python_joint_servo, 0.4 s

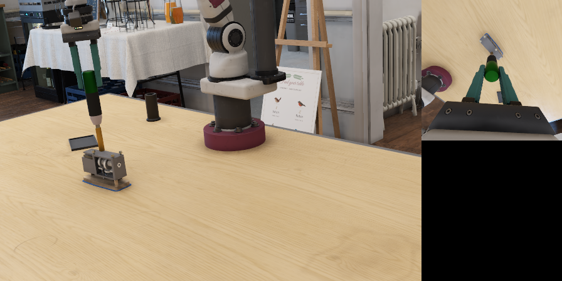R joints 8 19 92 -23 82 98, 391 -52 247, -1 1 -100, 77 -64 -2, 30. Camera 1064 1154 505, -62 -73 -30, -74 66 -9
arm.servo_j([0.139, 0.334, 1.609, -0.400, 1.438, 1.711])
arm.gripper.move(0.030)

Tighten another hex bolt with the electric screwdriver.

arm.servo_j([0.139, 0.335, 1.623, -0.392, 1.416, 1.719])
arm.gripper.move(0.000)
